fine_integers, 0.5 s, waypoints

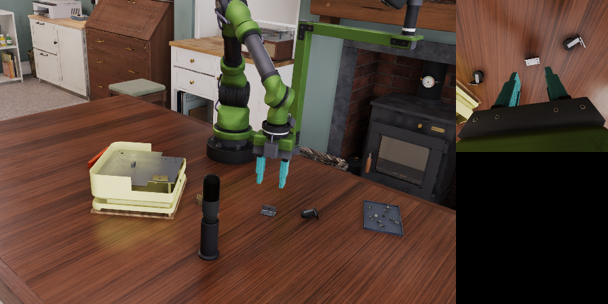R 221 318 860, 1 1 -100, -37 93 0, 48. Camera 1057 870 1362, -70 -59 -40, -66 75 5
22061,31761,85958,-5896,30747,80,4781

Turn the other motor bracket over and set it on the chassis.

21969,31872,76975,-5922,30871,50,4781
